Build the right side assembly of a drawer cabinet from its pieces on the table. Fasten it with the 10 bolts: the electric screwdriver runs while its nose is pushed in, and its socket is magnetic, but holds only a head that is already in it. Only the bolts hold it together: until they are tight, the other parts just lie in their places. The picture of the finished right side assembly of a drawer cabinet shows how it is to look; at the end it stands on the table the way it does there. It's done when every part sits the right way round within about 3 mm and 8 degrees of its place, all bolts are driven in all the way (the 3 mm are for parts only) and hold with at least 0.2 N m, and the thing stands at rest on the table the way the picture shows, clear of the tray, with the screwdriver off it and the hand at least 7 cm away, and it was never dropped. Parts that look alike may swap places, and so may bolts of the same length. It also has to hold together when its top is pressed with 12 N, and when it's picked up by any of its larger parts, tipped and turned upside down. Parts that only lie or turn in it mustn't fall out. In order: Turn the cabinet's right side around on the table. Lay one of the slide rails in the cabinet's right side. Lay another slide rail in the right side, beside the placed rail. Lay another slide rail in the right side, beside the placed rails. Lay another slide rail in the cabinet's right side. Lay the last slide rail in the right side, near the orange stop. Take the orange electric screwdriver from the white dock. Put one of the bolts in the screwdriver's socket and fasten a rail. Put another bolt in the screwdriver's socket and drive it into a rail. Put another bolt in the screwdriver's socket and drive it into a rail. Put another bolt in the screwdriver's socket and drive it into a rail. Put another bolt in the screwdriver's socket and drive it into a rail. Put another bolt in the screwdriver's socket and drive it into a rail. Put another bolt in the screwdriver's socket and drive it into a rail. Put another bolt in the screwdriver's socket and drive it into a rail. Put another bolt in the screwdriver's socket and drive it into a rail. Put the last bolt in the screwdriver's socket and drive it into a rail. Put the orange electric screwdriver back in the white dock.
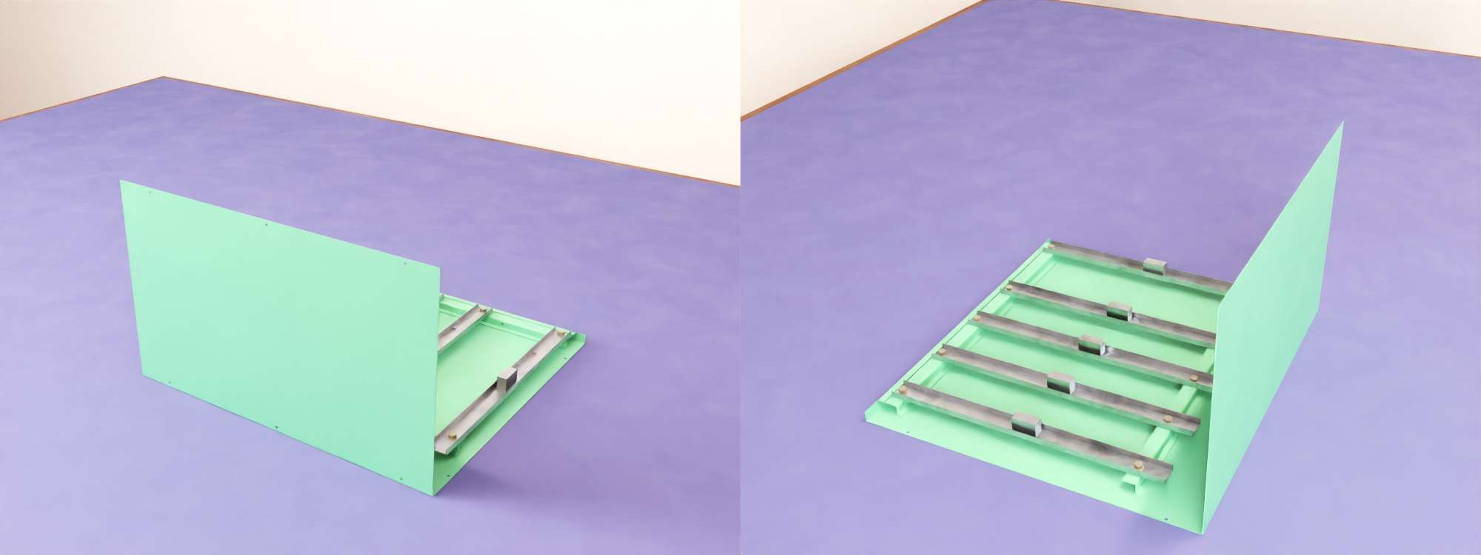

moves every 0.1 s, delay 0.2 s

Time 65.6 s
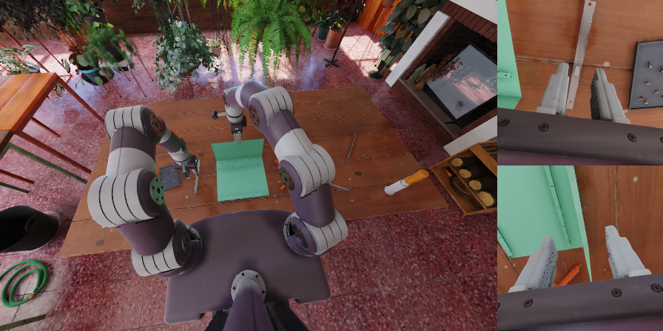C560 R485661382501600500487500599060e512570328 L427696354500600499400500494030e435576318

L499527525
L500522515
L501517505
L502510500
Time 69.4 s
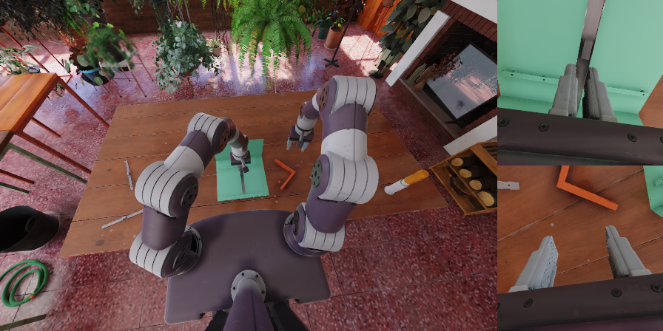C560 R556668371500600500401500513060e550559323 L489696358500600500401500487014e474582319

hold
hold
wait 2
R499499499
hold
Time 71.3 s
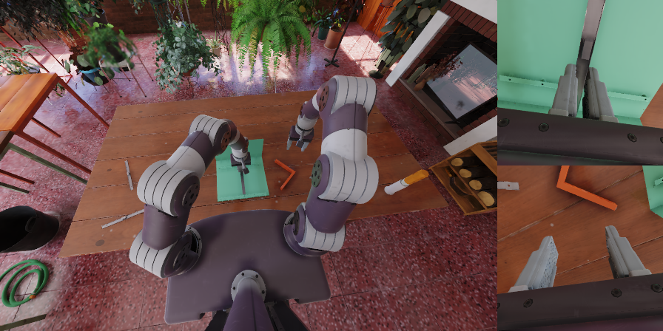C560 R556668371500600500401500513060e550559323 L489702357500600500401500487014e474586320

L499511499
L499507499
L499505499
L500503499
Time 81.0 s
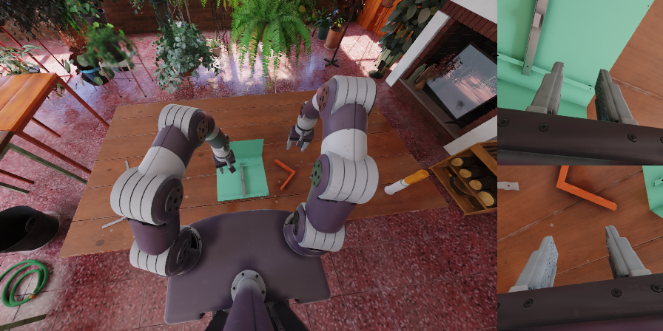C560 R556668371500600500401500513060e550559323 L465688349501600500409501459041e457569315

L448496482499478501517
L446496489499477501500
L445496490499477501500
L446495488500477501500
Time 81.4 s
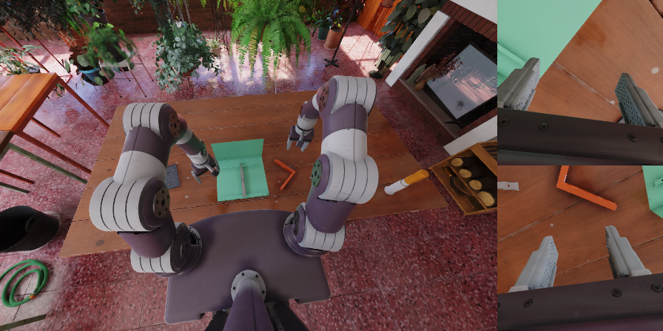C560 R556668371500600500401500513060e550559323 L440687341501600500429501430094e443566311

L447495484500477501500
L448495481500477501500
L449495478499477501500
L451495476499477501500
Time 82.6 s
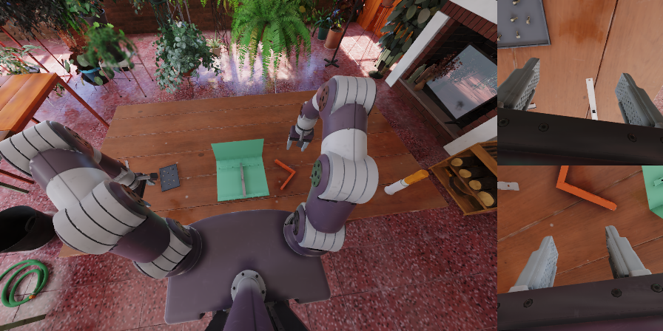C560 R556668371500600500401500513060e550559324 L381682312501600501518501402094e406563289

L471498484499488501500
L481498489499492501500
L490498494
L497499497500499501500
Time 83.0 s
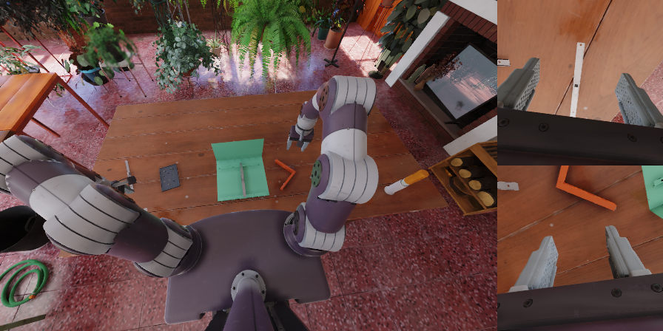C560 R556668371500600500401500513060e550559324 L367681304501600500540500408094e400565285

hold
hold
hold
hold
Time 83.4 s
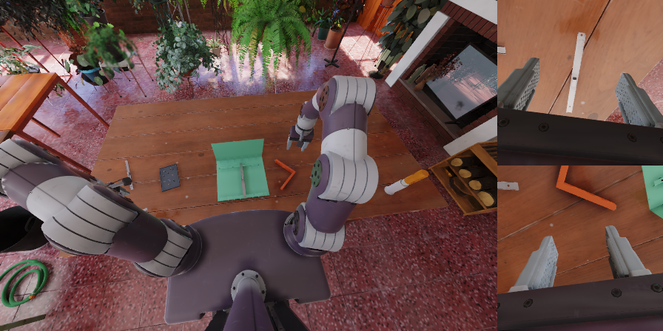C560 R556668371500600500401500513060e550559324 L366681303500600500541500409094e399565284

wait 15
L500499499500500500460
L491506495500500500460
L479517490500500500460
L469526485500499500475
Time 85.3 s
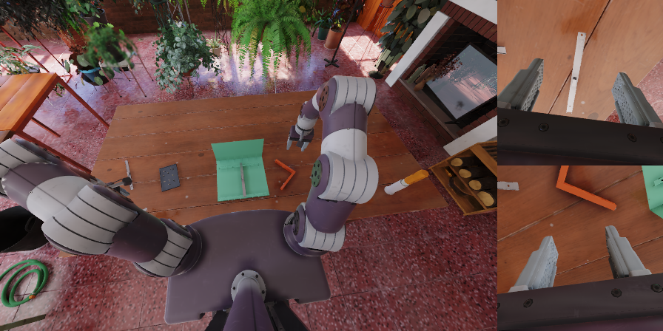C560 R556668371500600500401500513060e550559324 L364682303500600500541500409055e398566284

L463531483
L461533482500499501500
L463534482
L470532485
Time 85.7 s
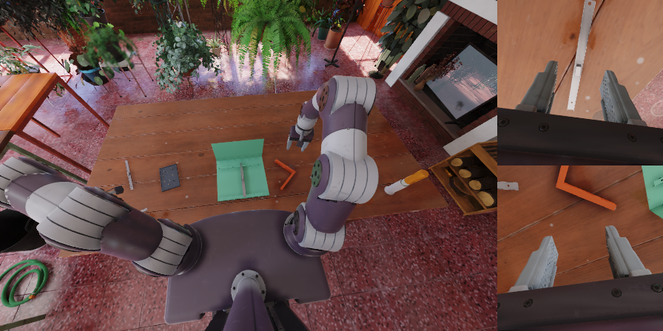C560 R556668371500600500401500513060e550559324 L350694296501600500542499409052e387580281

L479527489
L488521493
L496515497
L500509499
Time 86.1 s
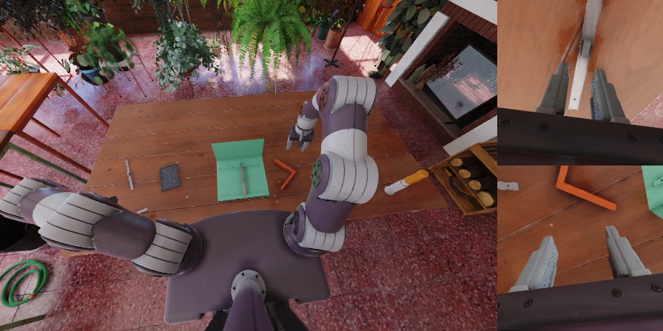C560 R556667371500600500401500513060e551559324 L340707291501600500542499409030e380594279

hold
hold
hold
hold
hold
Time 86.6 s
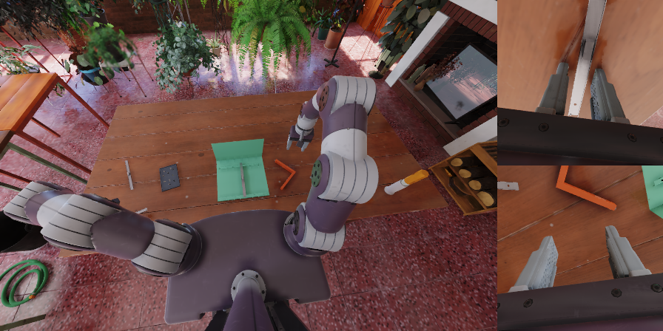C560 R556668371500600500401500513060e550559324 L340709291500600500542500409030e380596279

L501499499500500500480
L501499499500499500500
hold
hold
L501499499500500500496
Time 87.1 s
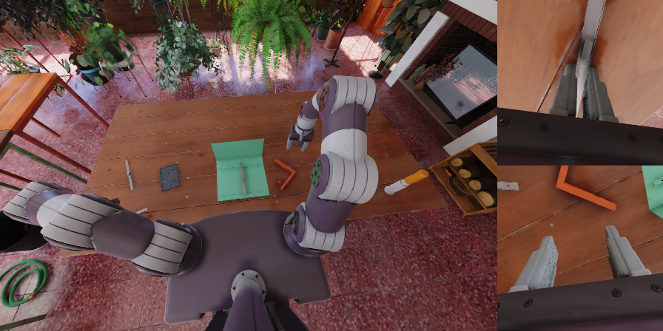C560 R556668371500600500401500513060e550559324 L340709291500600500543500410014e380596279

L501499499500500500505
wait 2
L501496499
L503487500
L509479504500503500500
L523477513500508500500
L537481522500513500500
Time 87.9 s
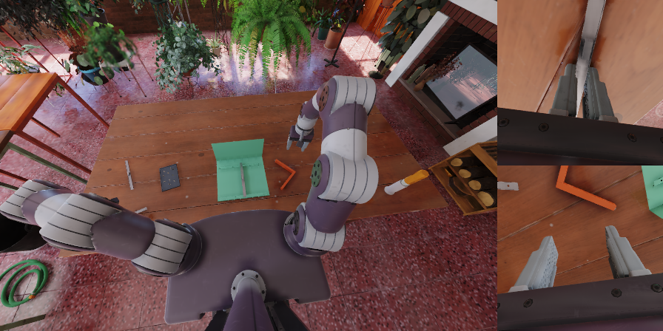C560 R556667371500600500401500513060e551559324 L341705292500600500541500409014e381592279

L546487526500516500500
L549492527500517499500
L550495525500517499500
L551497523501518499500
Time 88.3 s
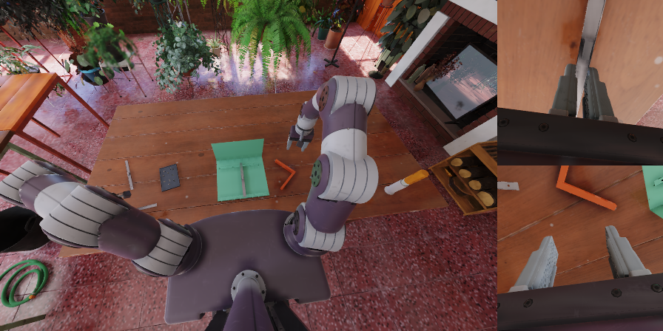C560 R556668371500600500401500513060e550559324 L358699302499600499521500402014e390581287

L553497522501519499500
L553496523500519499500
L552496524500520499500
L551497526501521499500
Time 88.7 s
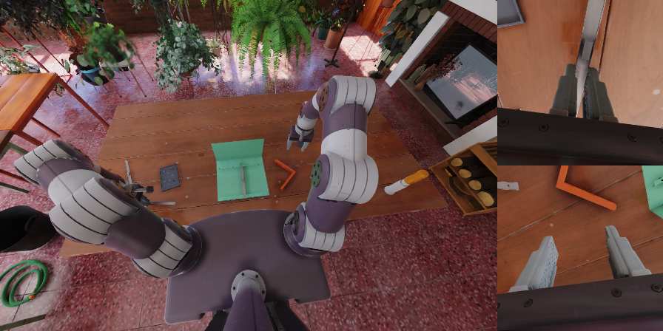C560 R556668371500600500401500513060e550559324 L380698312499600499494499400014e401576296

L550498527501522499500
L549497529500522499500
L550497528500522499500
L551496527501522499500
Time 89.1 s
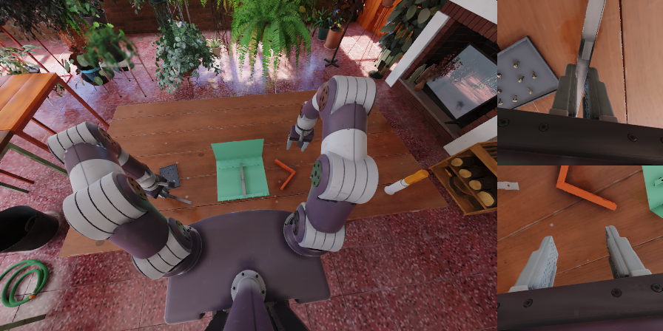C560 R556668371500600500401500513060e550559323 L401697324499600499463499407014e415574305

L552496524501522499500
L553496522500522499500
R500499499 L554495520500522499500e538499508
L554495518500522498500
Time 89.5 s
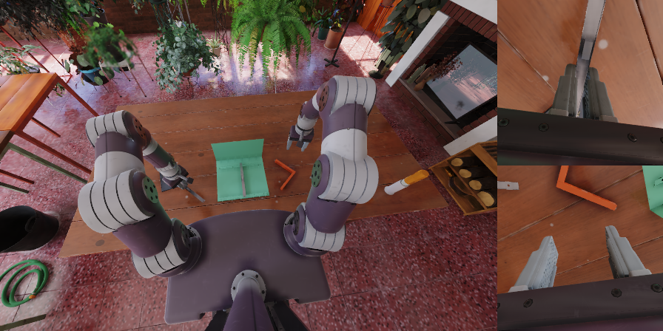C560 R556667371500600500401500513060e550559323 L425695336498600500433499426014e430572313

L555496516500523498500
L555496517501522499500
L554497520501521499500
L553497522500520499500
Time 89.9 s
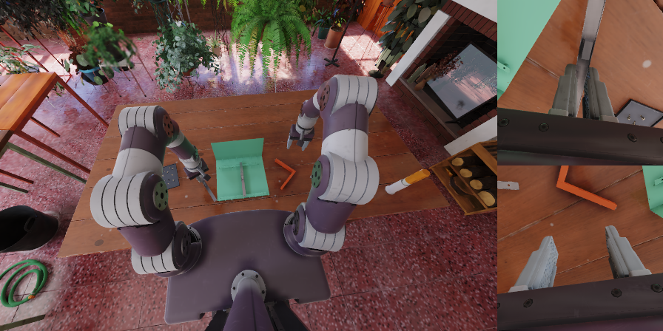C560 R556666371500600500401500513060e550558323 L445693342499600500415499448014e447571315

L552497523500519499500
L549497521500518499500
L543499517500516498500
L535502513501512498500
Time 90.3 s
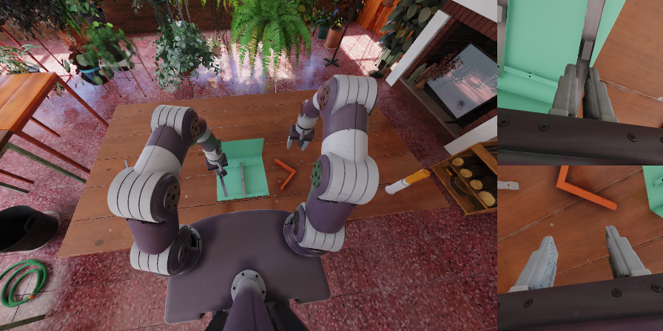C560 R556666371500600500401500513060e549559323 L468692352499600500403499476014e460574318

L523505508501508499500
L512506504
L504504502500502499500
hold
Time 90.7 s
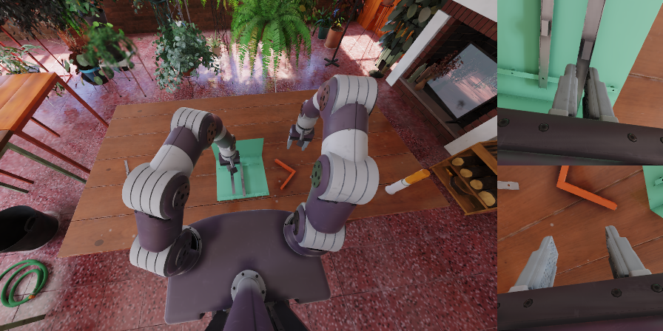C560 R556666371500600500401500513060e549558323 L477694356500600500401500486014e466577319

hold
hold
hold
hold
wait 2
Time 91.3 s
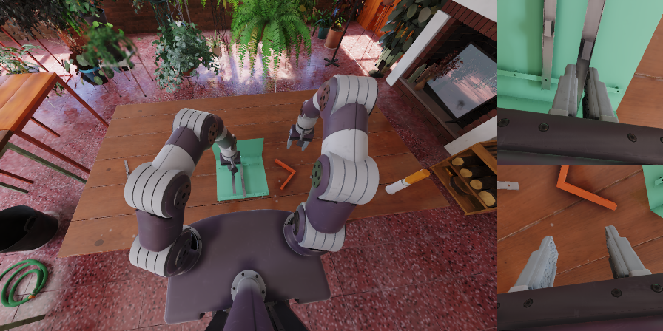C560 R556666371500600500401500513060e550559323 L477694356500600500401500487014e466578320

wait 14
L500506498
L500517497
L500522496
L500519497
L499514499
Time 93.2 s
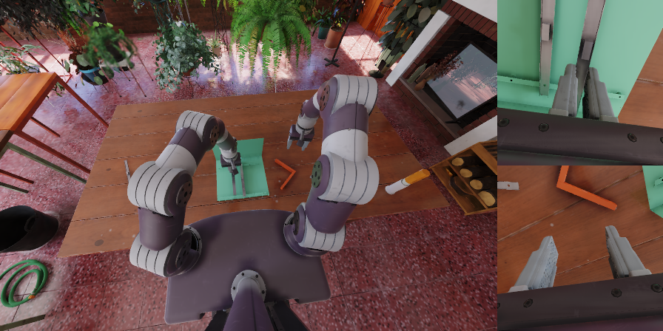C560 R556666371500600500401500513060e550558323 L477700355500600500401500487014e467583321

L499511499
L500507499
L500505499
L499502499
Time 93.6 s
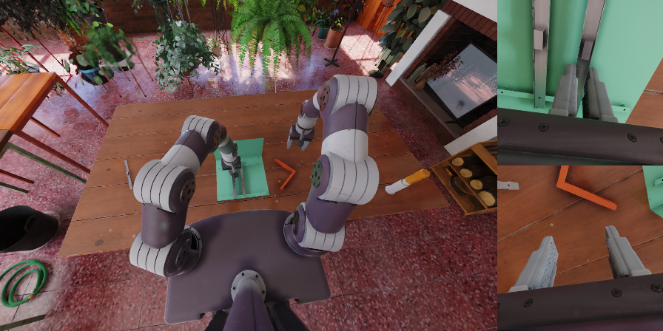C560 R556666371500600500401500513060e550558322 L477705355500600500401500487014e468587323

hold
hold
hold
hold
hold
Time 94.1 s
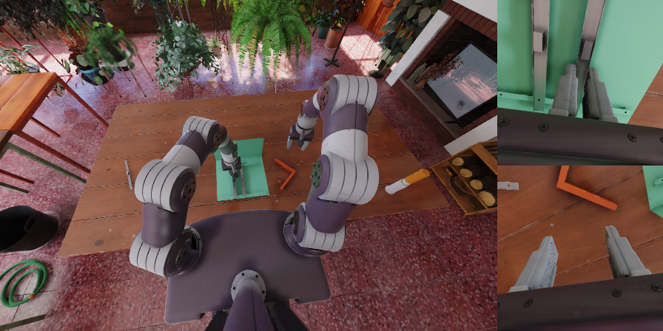C560 R556666371500600500401500513060e549559323 L477706355500600500401500487014e468587323

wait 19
L499500499
L498499499
hold
L498500499
L499500499
hold
hold
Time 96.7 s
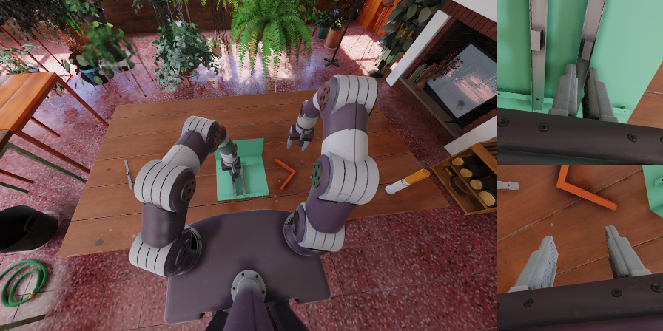C560 R556666371500600500401500513060e550559323 L477706355500600500401500487014e467587323

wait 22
L499500499500500500515
L499500499500500500512
hold
hold
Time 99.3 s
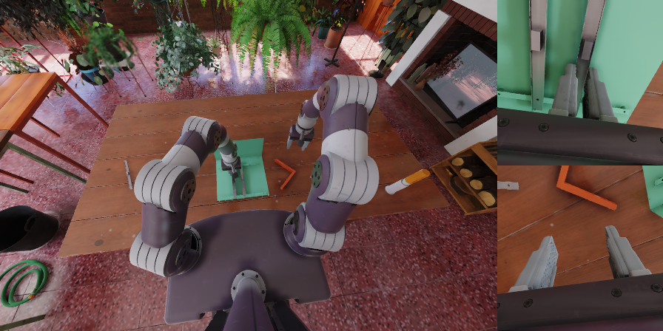C560 R556666371500600500401500513060e549559323 L477706355500600500401500487029e467587323

hold
L500496499
L500492499
L499484500
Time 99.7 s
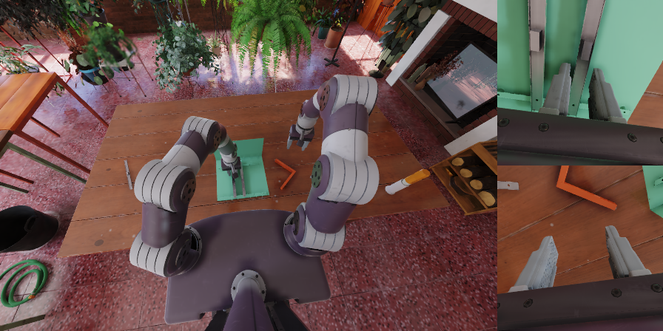C560 R556666371500600500401500513060e550559322 L477705355500600500401500487026e467587323

L499476500500500500515
L499468499
L499462497
L499470497
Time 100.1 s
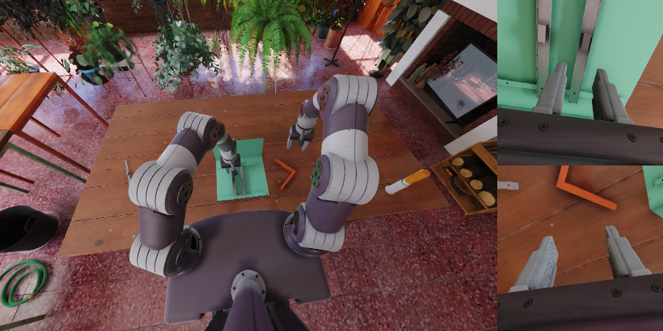C560 R556666371500600500401500513060e550559322 L477696355500600500401500487041e466579320

L499486498
hold
hold
hold
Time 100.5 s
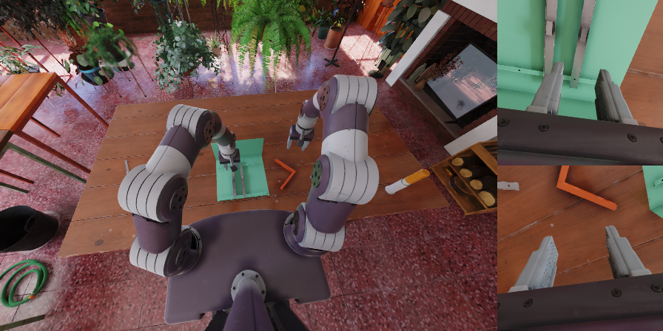C560 R556666371500600500401500513060e550559323 L477689355500600500401500487041e466573317

hold
hold
hold
hold
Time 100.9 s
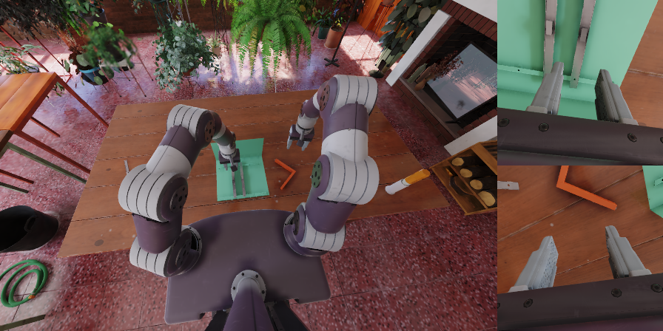C560 R556666371500600500401500513060e550559323 L477689355500600500401500487041e466573317

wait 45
R504500496500507500500
R510502492500517500500
R517505487500527500500
R522508484500534500534
R525509483500539500500
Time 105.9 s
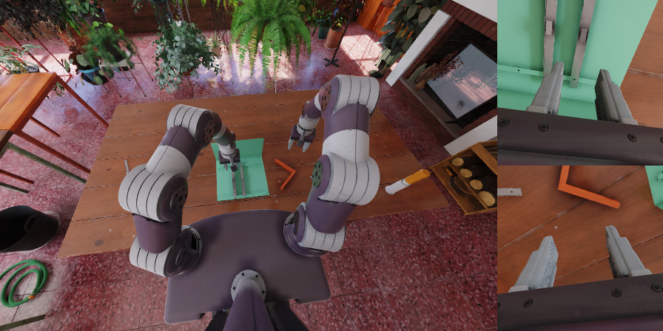C560 R559667369500600500404500530060e552558322 L477689355500600500401500487041e466573317

R526508482500541499500
R526508481500541499500
R526509480499541500500
R526509481500541500500
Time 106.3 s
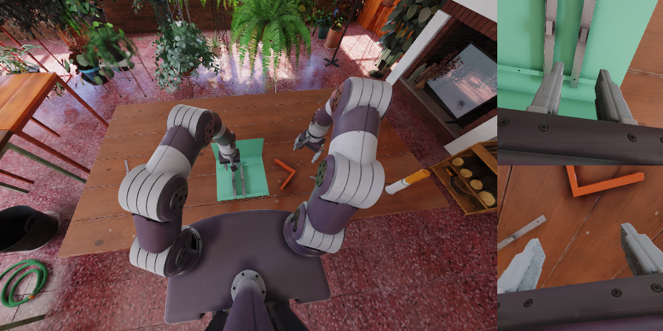C560 R570671362500600500436500577094e558559320 L476689355500600500401500487041e466573317

R527509481500541499500
R526508481500540499500
R524508481499539499500
R519506485500533499500
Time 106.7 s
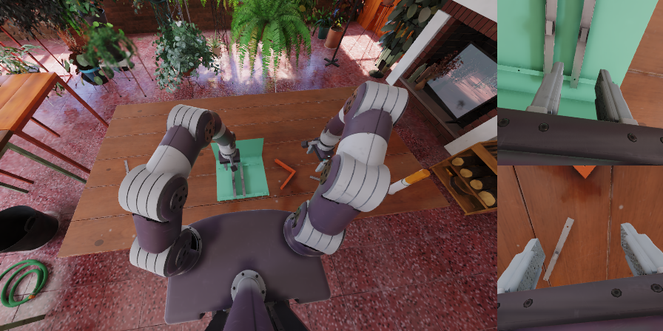C560 R581676354500600500492500600094e566561318 L476689355500600500401500487041e466573317

R514505490500525499500
R508503494500514500500
R503500497500505500500 L499499499
hold
